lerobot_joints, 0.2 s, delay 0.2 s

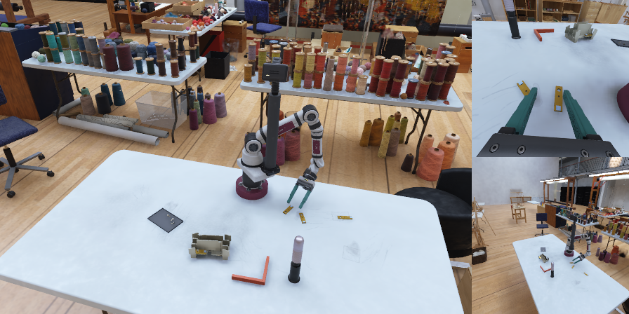R joints -152 53 119 -69 74 -28, -102 237 43, 77 35 -53, 42 -91 1, 54. Camera 774 1251 1174, -40 -73 -55, -88 48 0
{"j1.pos": -152.3, "j2.pos": 53.4, "j3.pos": 118.6, "j4.pos": -69.0, "j5.pos": 74.3, "j6.pos": -28.3, "grip.pos": 67}

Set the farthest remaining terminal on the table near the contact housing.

{"j1.pos": -152.2, "j2.pos": 53.6, "j3.pos": 108.0, "j4.pos": -77.0, "j5.pos": 77.6, "j6.pos": -41.1, "grip.pos": 100}
